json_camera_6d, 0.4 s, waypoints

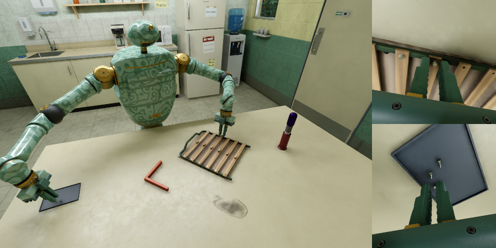R -558 310 751, 28 74 61, -5 -62 78, 9. L 220 58 1081, -7 91 41, 83 29 -49, 15. Base. Camera 692, -3 -83 -55
{"right": {"position": [-0.558, 0.310, 0.751], "rotation": [-0.958, 0.254, 0.136, -0.054, -0.623, 0.780], "gripper": 0.009}, "left": {"position": [0.220, 0.058, 1.081], "rotation": [0.560, -0.305, 0.770, 0.825, 0.287, -0.487], "gripper": 0.015}, "base": [0.000, 0.000, 0.000]}

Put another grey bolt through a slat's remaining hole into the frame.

{"right": {"position": [-0.558, 0.326, 0.761], "rotation": [-0.932, 0.260, 0.253, 0.035, -0.629, 0.777], "gripper": 0.009}, "left": {"position": [0.217, 0.022, 1.056], "rotation": [0.561, -0.305, 0.770, 0.825, 0.285, -0.488], "gripper": 0.015}, "base": [0.000, 0.000, 0.000]}
